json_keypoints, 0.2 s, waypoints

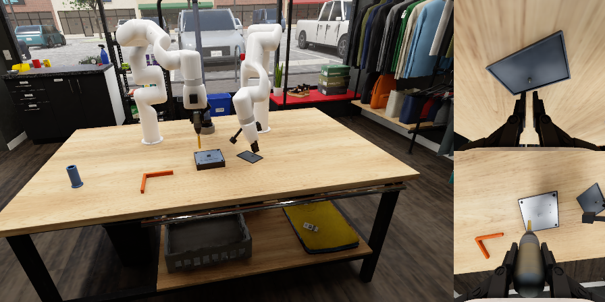R 394 -70 236, 1 0 -100, 17 99 0, 36. L 391 202 54, -2 26 -96, -99 -11 0, 10. Camera 1522 -112 629, -88 14 -45, 17 98 -4
{"right": {"points": [393.5, -70.1, 355.7, 389.8, -97.7, 235.7, 399.1, -42.7, 235.8]}, "left": {"points": [394.0, 170.4, 169.7, 376.1, 200.3, 53.9, 405.9, 203.5, 54.0]}}

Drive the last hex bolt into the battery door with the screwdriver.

{"right": {"points": [393.5, -70.1, 356.7, 392.8, -80.0, 236.7, 396.1, -60.2, 236.8]}, "left": {"points": [394.2, 169.9, 164.8, 375.6, 199.9, 49.1, 405.5, 203.1, 49.0]}}
